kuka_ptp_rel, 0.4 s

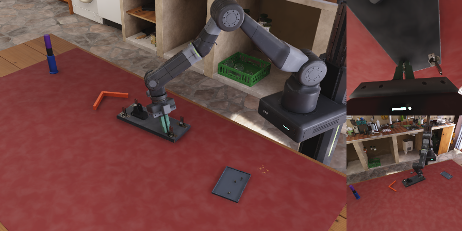R joints 19 62 63 20 66 -126, 611 -182 32, -4 34 -94, -99 -12 0, 6. Torso joints 438. Base. Camera 1177 883 971, -40 -71 -59, -87 49 0

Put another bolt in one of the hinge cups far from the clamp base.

PTP_REL {A1 0.04, A2 -0.15, A3 -0.07, A4 0.09, A5 0.36, A6 -0.01}
GRIP(21.2)
